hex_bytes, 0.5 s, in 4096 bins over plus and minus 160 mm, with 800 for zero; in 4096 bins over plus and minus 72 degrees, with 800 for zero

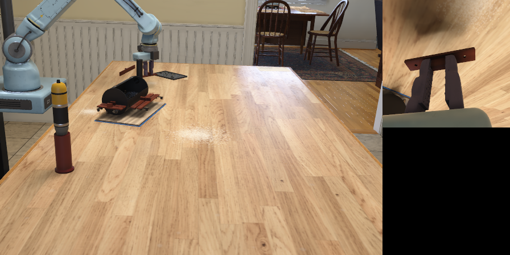R -164 420 1858, 0 100 0, 72 0 70, 17. Base. Camera 488, 1 34 94, 100 -3 0

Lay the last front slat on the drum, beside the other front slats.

6DB3CC4C67FC7FE573C84800800800
